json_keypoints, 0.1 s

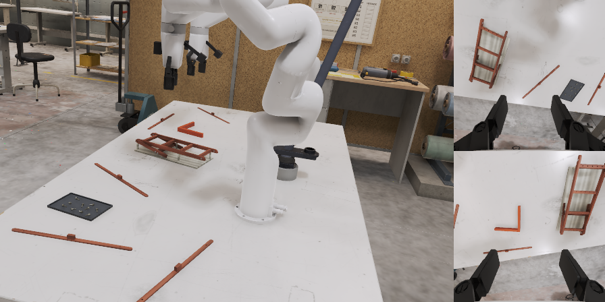R 422 -236 299, -1 0 -100, 21 98 0, 89. L 393 183 330, -1 1 -100, -18 98 1, 68. Camera -16 1429 593, 15 -93 -35, -97 -20 10
{"right": {"points": [422.9, -236.6, 418.7, 410.7, -289.7, 298.7, 433.7, -183.1, 298.7]}, "left": {"points": [393.8, 182.7, 449.6, 384.8, 226.5, 329.9, 400.9, 140.4, 329.3]}}

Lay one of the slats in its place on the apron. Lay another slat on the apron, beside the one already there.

{"right": {"points": [435.1, -247.8, 407.9, 421.7, -279.4, 287.9, 447.5, -215.4, 288.0]}, "left": {"points": [418.1, 200.9, 403.6, 409.6, 225.7, 283.6, 427.0, 176.3, 283.6]}}
